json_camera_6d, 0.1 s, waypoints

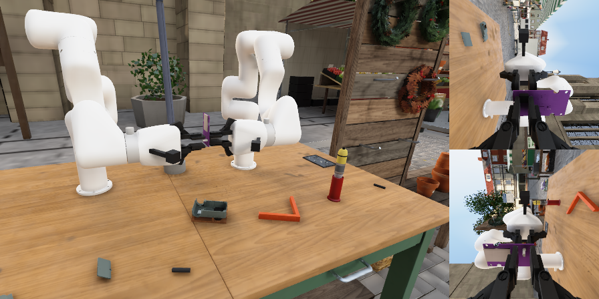R -80 -22 676, 91 -11 39, -3 94 33, 18. L -26 -32 713, -93 8 -36, 4 -94 -33, 12. Camera 480, 3 -94 -33
{"right": {"position": [-0.080, -0.022, 0.676], "rotation": [0.408, 0.314, -0.857, -0.029, 0.943, 0.332], "gripper": 0.018}, "left": {"position": [-0.026, -0.032, 0.713], "rotation": [0.369, 0.321, -0.872, 0.044, -0.944, -0.328], "gripper": 0.012}}

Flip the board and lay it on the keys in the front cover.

{"right": {"position": [-0.124, -0.015, 0.644], "rotation": [0.405, 0.317, -0.858, -0.032, 0.943, 0.333], "gripper": 0.018}, "left": {"position": [-0.006, -0.041, 0.721], "rotation": [0.363, 0.216, -0.906, -0.078, -0.962, -0.260], "gripper": 0.007}}
